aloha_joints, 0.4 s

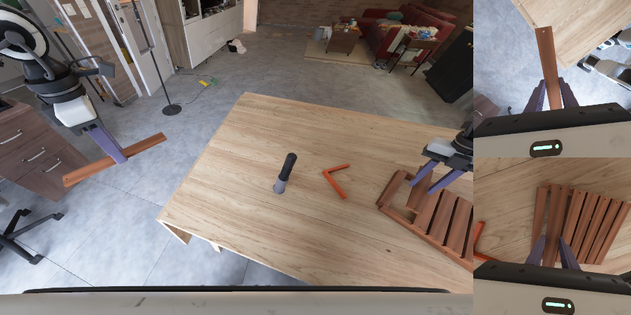R joints 73 70 -80 55 -97 88 33, 419 -636 97, -13 -6 -99, -72 -68 14, 35. L joints 113 63 -103 108 -78 94 -6, 425 315 258, 0 0 -100, -77 -64 0, 35. Torso joints 369. Base. Head 0 50. Camera 147 0 574, 64 0 -77, 0 -100 0
[1.970, 1.101, -1.796, 1.882, -1.361, 1.641, -0.100, 0.27, 1.269, 1.215, -1.401, 0.963, -1.686, 1.531, 0.570, 0.27, 0.369, 0.000, 0.000, 0.000, -0.001, 0.873]

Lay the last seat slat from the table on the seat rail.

[1.971, 1.102, -1.796, 1.883, -1.361, 1.642, -0.100, 0.20, 1.203, 1.178, -1.426, 0.897, -1.724, 1.439, 0.600, 0.00, 0.369, 0.000, 0.000, 0.000, -0.001, 0.874]
